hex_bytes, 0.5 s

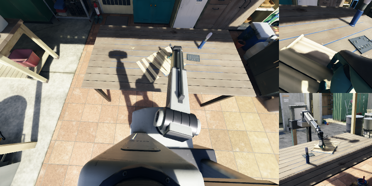R 359 867 785, -37 92 15, 83 26 49, 15, tips 17 23 105, 17 73 105, 7 33 70, -8 29 64, -17 31 57. Base. Camera 884, 0 93 36, 100 0 0

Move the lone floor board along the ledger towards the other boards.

7FC80A820800800800FF37FE7C281A7F2835813800800800800800800800800800800800800
